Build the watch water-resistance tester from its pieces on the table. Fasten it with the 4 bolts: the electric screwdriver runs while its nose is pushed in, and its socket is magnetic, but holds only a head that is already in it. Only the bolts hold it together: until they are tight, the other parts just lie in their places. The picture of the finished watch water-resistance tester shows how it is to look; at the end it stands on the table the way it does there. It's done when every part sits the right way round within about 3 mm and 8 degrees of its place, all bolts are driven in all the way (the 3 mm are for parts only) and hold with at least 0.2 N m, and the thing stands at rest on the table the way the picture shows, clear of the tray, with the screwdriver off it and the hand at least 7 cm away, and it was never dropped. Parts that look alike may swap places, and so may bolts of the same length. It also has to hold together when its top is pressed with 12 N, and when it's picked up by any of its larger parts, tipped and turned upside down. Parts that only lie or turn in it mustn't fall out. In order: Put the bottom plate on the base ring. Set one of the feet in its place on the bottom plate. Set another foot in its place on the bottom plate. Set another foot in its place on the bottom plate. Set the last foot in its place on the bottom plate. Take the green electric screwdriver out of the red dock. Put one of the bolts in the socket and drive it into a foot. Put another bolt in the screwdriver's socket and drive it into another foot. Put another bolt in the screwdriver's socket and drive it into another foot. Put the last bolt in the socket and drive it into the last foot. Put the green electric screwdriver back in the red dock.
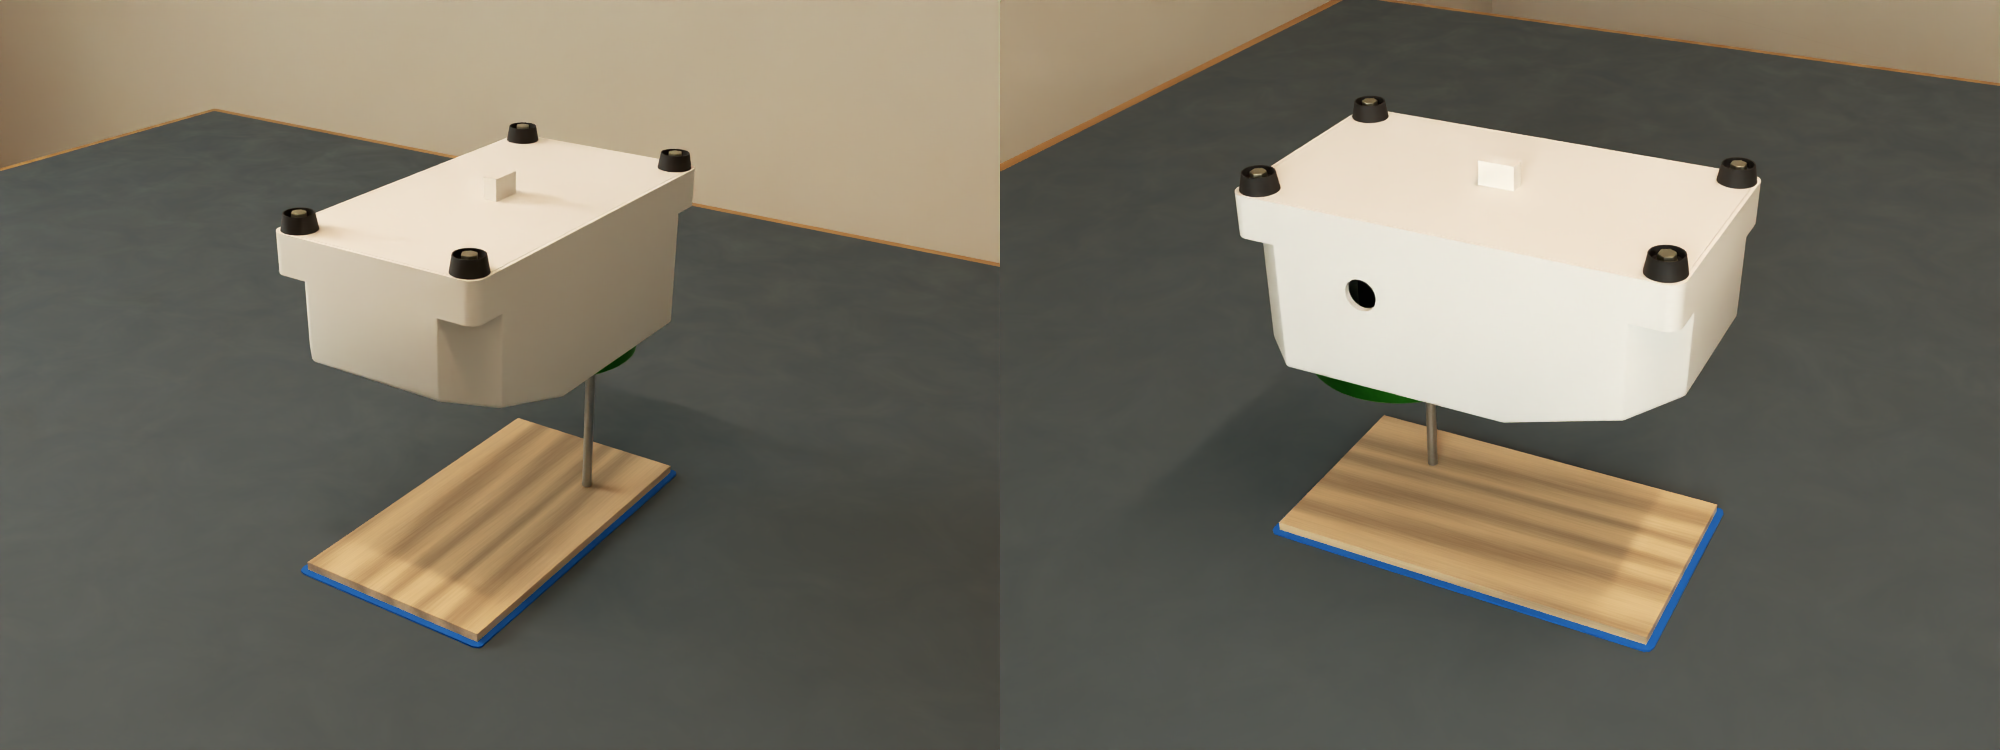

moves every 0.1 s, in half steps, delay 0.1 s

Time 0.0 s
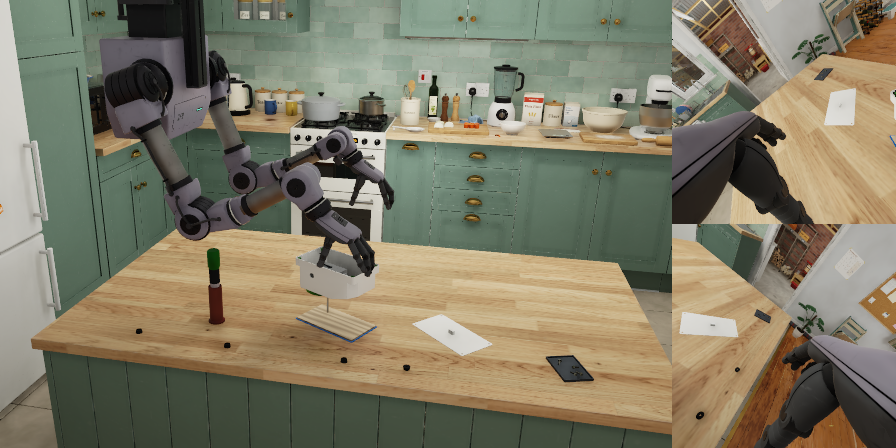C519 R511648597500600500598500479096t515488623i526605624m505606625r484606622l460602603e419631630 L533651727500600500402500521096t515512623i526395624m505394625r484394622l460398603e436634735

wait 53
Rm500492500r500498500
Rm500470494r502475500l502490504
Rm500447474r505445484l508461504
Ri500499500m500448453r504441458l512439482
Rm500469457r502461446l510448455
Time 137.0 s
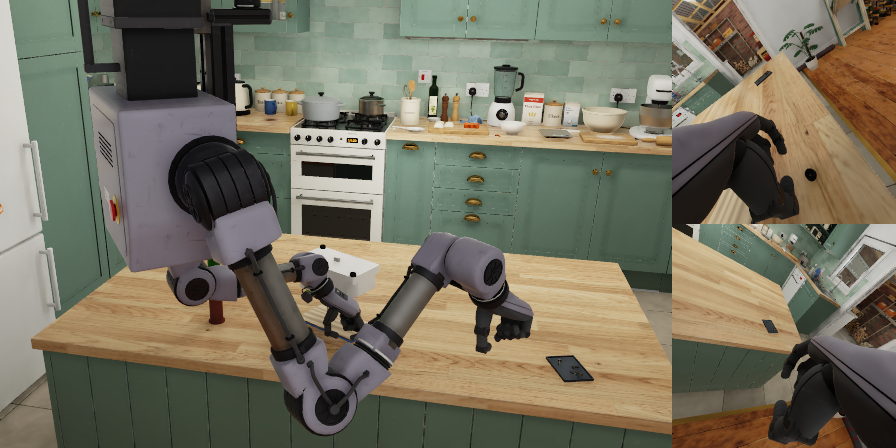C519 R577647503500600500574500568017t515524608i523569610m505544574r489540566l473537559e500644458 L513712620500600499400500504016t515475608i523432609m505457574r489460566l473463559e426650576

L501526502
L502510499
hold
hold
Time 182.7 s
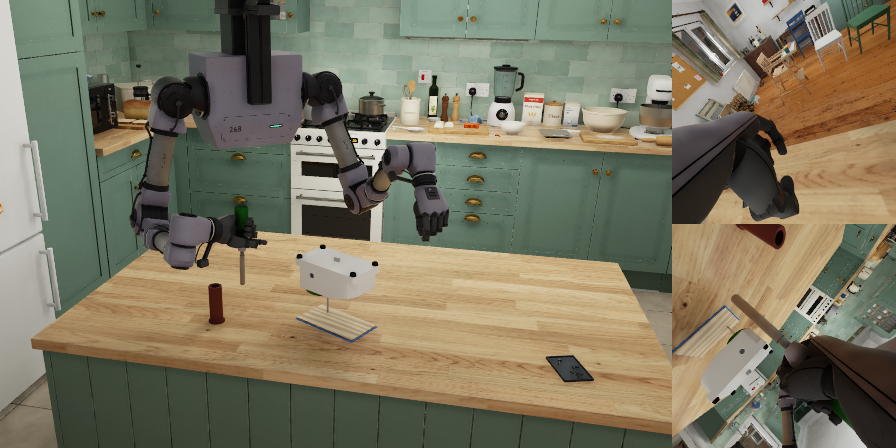C519 R462648636599514510487528595000t533578594i526610622m505536568r490531566l475527567e378649672 L564648641500600500479500598016t515475609i523432610m505457574r489460566l473463559e526644723

R566470420
R566472422497504502500
R566472425497504500500
R566470422497504500500
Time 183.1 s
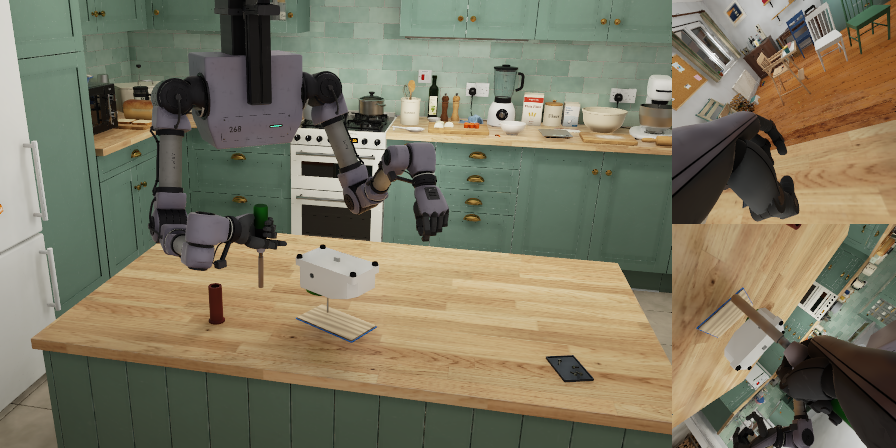C519 R478641617599514508488529595000t533578594i526610622m505536568r490531566l475527567e399645653 L564648641500600500479500598016t515475609i523432610m505457574r489460566l473463559e526644723

R566470420496504501500
R562472418
R558476421497504502500m500507490
R555478424r499509482
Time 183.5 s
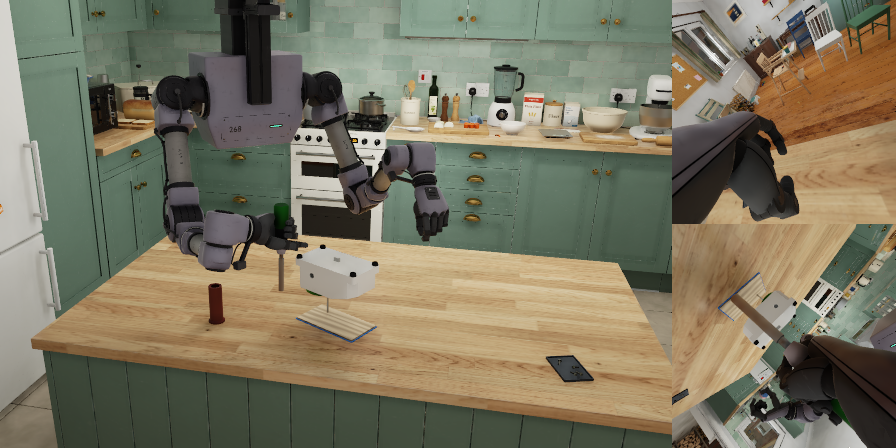C519 R490636603599514506490531594000t533578594i526610622m505536568r490531566l475527567e409639642 L564648641500600500479500598016t515475609i523432610m505457574r489460566l473463559e526644723

R549480436498504501500
R537484456498504501500
R521492475
R507496489
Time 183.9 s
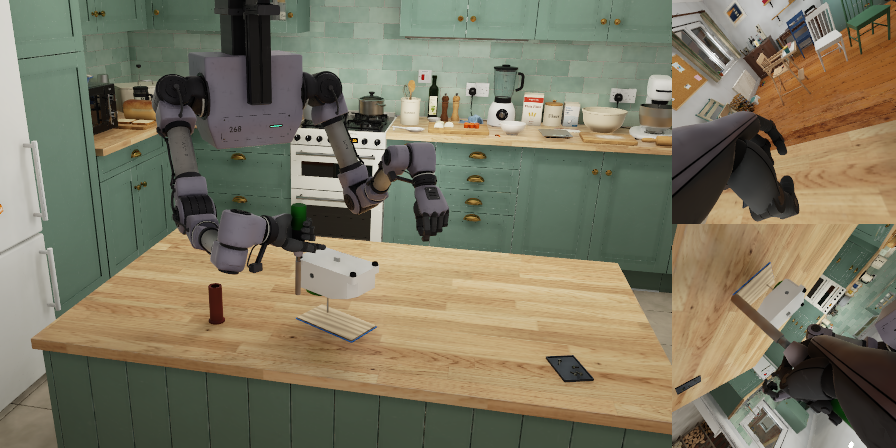C519 R501632589599514505491532594000t533578594i526610622m505536569r489531566l475527567e419628630 L564648641500600500479500598016t515475609i523432610m505457574r489460566l473463559e526644723

hold
hold
hold
hold
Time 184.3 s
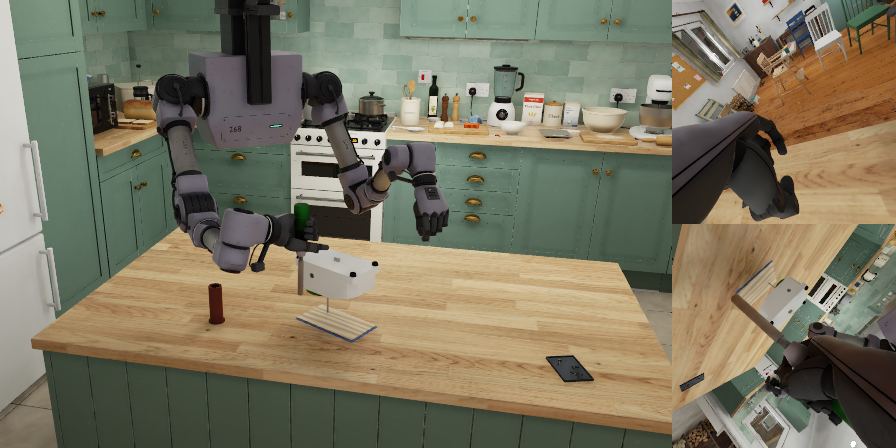C519 R501631588599514504492532594000t533578594i526610622m505536569r489531566l475527567e419628630 L564648641500600500479500598016t515475609i523432610m505457574r489460566l473463559e526644723

hold
B502500499
B503500499
Rm500507489 B504501499
B505501499
B507501498
